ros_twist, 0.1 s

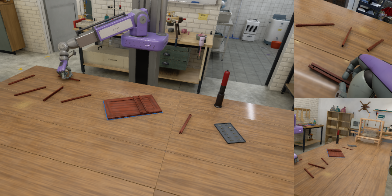R 487 -376 1, -10 35 -93, 99 -8 -14, 0, tips 18 36 104, 19 58 103, 7 33 76, -8 29 69, -17 30 61. Base. Camera 1607 496 663, -83 -21 -52, -27 96 5

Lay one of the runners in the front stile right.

twist: {linear: {x: -0.001, y: 0.006, z: 0.063}, angular: {x: 0.00, y: 0.00, z: 0.00}}
gripper: {position: 0.000}
thumb: {thumb_x: 0.000, thumb_y: 0.000, thumb_z: 0.000}
index: {index_x: 0.000, index_y: 0.000, index_z: 0.000}
middle: {middle_x: 0.000, middle_y: 0.000, middle_z: 0.000}
ring: {ring_x: 0.000, ring_y: 0.000, ring_z: 0.000}
little: {little_x: 0.000, little_y: 0.000, little_z: 0.000}
cmd_vel: {linear: {x: 0.000, y: 0.000}, angular: {z: 0.00}}
